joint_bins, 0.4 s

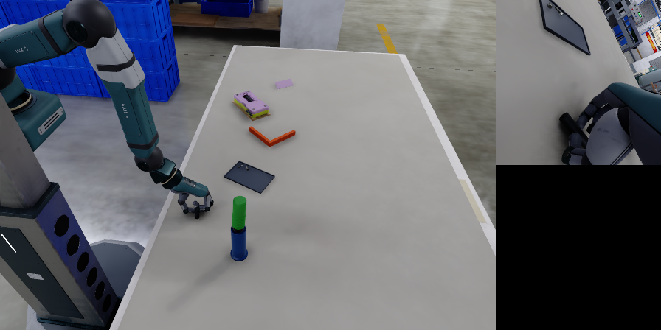R joints 94 62 114 -36 -23, 26 -491 759, -24 -5 -97, 24 -97 0, 3, tips 18 33 106, 19 57 107, 6 43 73. Torso joints 710. Base. Camera -622 -732 1551, 74 10 -66, 13 -99 0

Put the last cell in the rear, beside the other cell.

128 128 128 128 128 0 128 130 127 129 126 127 128 128 125 128 128 128 128
